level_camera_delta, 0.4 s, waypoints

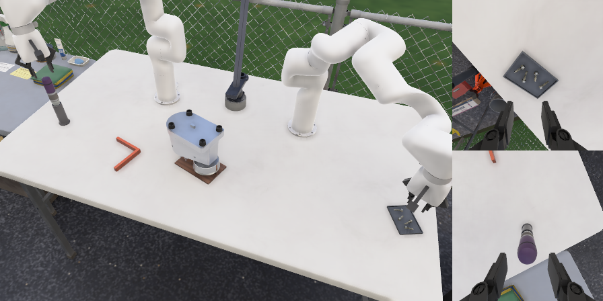R -728 736 1189, 10 99 -13, -76 -1 -65, 58. L 613 889 661, 10 99 10, -67 0 74, 40. Camera 1010, 0 71 71, 100 0 0

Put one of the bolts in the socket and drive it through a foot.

R500500500 L503526482504562492500
